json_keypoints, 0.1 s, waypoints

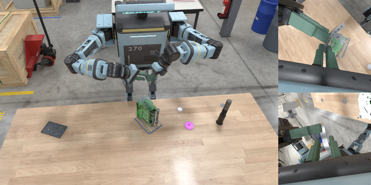R 436 -23 380, -27 82 -51, 3 -52 -85, 24. L 458 10 374, 4 -53 -85, -56 69 -46, 8. Base. Camera 1338 -128 1191, -69 6 -72, 9 100 0
{"right": {"points": [468.7, -120.4, 441.0, 435.1, -11.2, 398.5, 436.4, -33.9, 361.3]}, "left": {"points": [453.4, 73.4, 476.1, 450.2, 19.4, 368.1, 465.8, 0.2, 380.8]}, "base": [0.0, 0.0, 0.000]}

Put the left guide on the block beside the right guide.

{"right": {"points": [478.4, -163.9, 456.7, 444.2, -54.9, 413.8, 445.7, -77.7, 376.8]}, "left": {"points": [456.3, 72.7, 471.5, 454.8, 16.8, 364.9, 466.1, 2.9, 373.9]}, "base": [0.0, 0.7, 0.000]}
